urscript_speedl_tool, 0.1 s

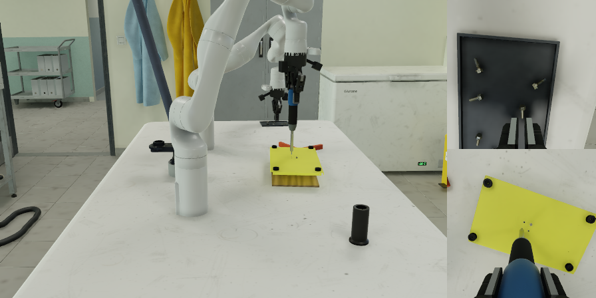R 240 267 1582, -1 100 0, 24 0 -97, 37. L 269 502 2352, 0 100 0, -13 0 99, 6. Camera 1303, 0 28 96, 100 1 0

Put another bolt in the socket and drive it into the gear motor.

speedl(in_tool([-0.001, 0.002, 0.012, 0.00, 0.00, 0.00]), a=5) # right
rq_move(255) # right
speedl(in_tool([0.000, 0.000, 0.000, 0.00, 0.00, 0.00]), a=5) # left
rq_move(231) # left
